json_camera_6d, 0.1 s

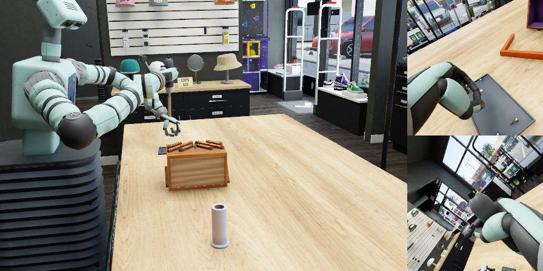R -131 -237 1377, -25 -40 88, 97 -6 25, 0, tips 11 47 98, 17 25 96, 5 35 64. L -141 9 1781, 2 99 -17, -100 3 5, 0, tips 15 -33 90, 16 -44 91, 6 -36 59. Base. Camera 543, -3 -96 -27
{"right": {"position": [-0.131, -0.237, 1.377], "rotation": [0.048, -0.913, -0.405, 0.967, -0.059, 0.246], "gripper": 0.000, "thumb": [0.011, 0.047, 0.098], "index": [0.017, 0.025, 0.096], "middle": [0.005, 0.035, 0.064]}, "left": {"position": [-0.141, 0.009, 1.781], "rotation": [-0.055, -0.169, -0.984, -0.998, 0.033, 0.050], "gripper": 0.000, "thumb": [0.015, -0.033, 0.090], "index": [0.016, -0.044, 0.091], "middle": [0.006, -0.036, 0.059]}, "base": [0.000, 0.000, 0.000]}

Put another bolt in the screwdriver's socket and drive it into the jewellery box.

{"right": {"position": [-0.121, -0.247, 1.402], "rotation": [0.073, -0.881, -0.467, 0.975, -0.037, 0.221], "gripper": 0.000, "thumb": [0.017, 0.058, 0.092], "index": [0.019, 0.017, 0.090], "middle": [0.005, 0.035, 0.061]}, "left": {"position": [-0.140, 0.002, 1.775], "rotation": [-0.050, -0.208, -0.977, -0.998, 0.038, 0.043], "gripper": 0.000, "thumb": [0.015, -0.033, 0.089], "index": [0.016, -0.043, 0.092], "middle": [0.006, -0.036, 0.059]}, "base": [0.000, 0.000, 0.000]}
